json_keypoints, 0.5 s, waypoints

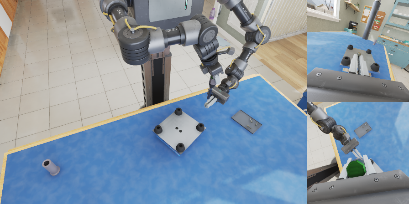R 452 105 349, 2 42 -91, 100 -4 0, 33. L 449 106 156, 43 -90 -9, -90 -43 4, 4. Base. Camera 981 -349 929, -63 18 -75, 31 95 -2
{"right": {"points": [449.5, 53.9, 457.3, 425.8, 105.7, 348.5, 478.3, 103.5, 348.6]}, "left": {"points": [397.9, 214.4, 167.4, 438.0, 101.1, 156.8, 460.0, 111.6, 155.8]}, "base": [0.0, 0.0, 0.000]}

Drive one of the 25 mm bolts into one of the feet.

{"right": {"points": [449.3, 53.1, 437.0, 442.0, 104.0, 328.1, 461.9, 103.1, 328.2]}, "left": {"points": [395.2, 210.7, 165.2, 434.5, 96.8, 158.4, 457.8, 107.8, 158.5]}}
